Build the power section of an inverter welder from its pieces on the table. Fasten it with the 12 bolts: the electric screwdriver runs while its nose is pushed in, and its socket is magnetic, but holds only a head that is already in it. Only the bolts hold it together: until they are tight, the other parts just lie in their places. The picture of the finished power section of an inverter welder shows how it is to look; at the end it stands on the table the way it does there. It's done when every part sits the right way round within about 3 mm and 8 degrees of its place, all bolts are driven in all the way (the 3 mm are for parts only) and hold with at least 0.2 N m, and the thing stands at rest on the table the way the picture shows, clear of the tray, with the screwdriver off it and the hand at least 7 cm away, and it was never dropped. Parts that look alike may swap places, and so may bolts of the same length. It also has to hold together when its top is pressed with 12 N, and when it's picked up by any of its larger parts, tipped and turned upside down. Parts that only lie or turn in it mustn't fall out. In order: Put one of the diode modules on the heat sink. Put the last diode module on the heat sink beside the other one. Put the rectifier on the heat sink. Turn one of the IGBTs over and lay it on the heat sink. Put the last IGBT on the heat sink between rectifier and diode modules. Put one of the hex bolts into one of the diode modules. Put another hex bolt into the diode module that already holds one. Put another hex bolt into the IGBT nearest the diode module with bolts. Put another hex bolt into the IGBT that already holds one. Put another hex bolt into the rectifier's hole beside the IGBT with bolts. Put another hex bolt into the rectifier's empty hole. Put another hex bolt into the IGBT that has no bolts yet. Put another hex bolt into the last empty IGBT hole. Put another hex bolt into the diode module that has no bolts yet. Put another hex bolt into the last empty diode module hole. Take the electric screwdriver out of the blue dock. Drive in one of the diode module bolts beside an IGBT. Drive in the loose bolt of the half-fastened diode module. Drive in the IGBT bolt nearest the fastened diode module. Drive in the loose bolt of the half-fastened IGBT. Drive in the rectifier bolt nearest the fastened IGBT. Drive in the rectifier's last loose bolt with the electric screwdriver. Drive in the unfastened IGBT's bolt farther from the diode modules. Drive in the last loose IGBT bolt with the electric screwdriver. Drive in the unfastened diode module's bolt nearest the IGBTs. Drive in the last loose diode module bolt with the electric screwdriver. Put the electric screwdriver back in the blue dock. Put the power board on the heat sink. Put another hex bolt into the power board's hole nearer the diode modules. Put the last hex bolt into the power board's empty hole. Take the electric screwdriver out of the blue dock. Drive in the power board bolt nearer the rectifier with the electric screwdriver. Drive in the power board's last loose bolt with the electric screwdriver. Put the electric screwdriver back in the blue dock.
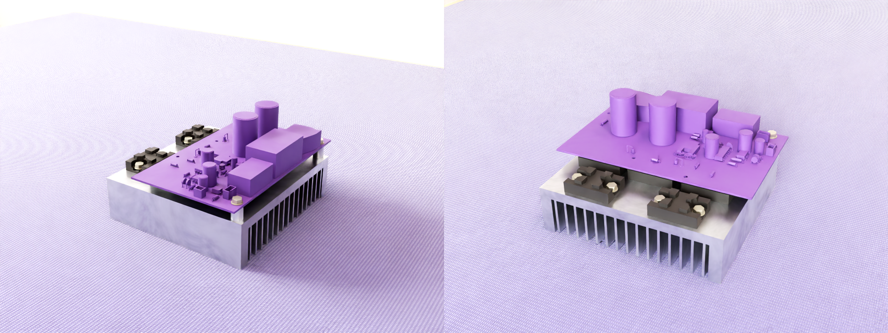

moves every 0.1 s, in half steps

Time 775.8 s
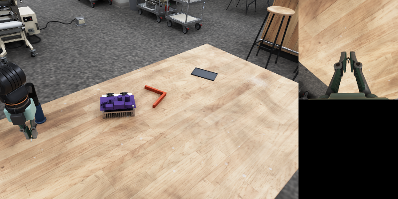C537 R406639380500600504598499522008e384581389

hold
hold
hold
hold
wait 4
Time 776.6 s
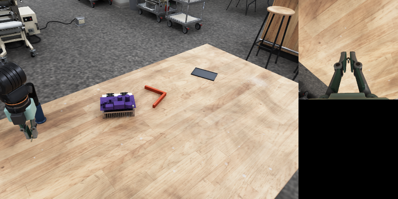C537 R406639381500600504597500522008e385581389

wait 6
R501500502
R508502509505504502500
R517502522515510503500
R533504546528520505500
R549506566541528504500
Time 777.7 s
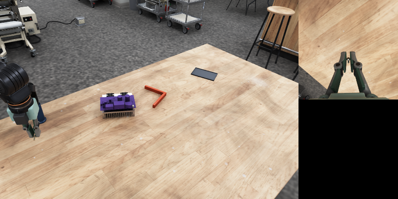C537 R408639383499599510598499518008e387582388

R562510585553536504500
R569512597563540501500
R575514605568544498500
R580512609570546495500
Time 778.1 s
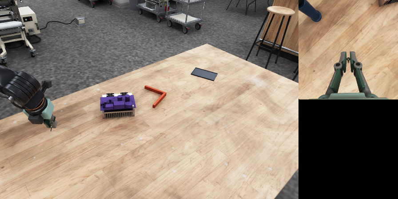C537 R417641396501594535600499500008e395587386

R581512611570546490500
R580510609570546486500
R580504609570546481500
R579502607569548475500
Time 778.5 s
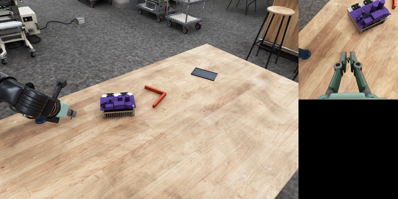C537 R429643413518574565597499475008e397599387

R581502603567548472500
R582506601565548468500
R582514596561546466500
R575526588554544465500
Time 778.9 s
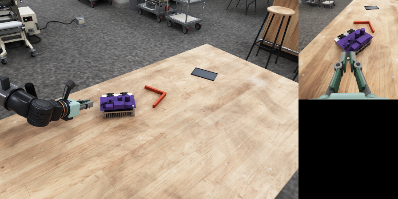C537 R444644432548539579586498449008e395616396

R561546571542536472500
R543558552529528479500
R526558529
R510546513508508493500
